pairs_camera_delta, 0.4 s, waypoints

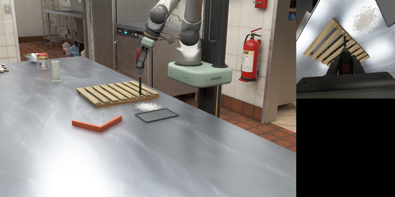R -32 -155 1453, -35 88 33, -16 29 -94, 35. Base. Camera 455, 0 -95 -30

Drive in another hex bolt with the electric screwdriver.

position x=-4 y=+4 z=-20 rotation rx=+7.6 ry=+0.8 rz=-1.3 grip=-10 | base forward=+0 left=+0 turn_left=+0.0
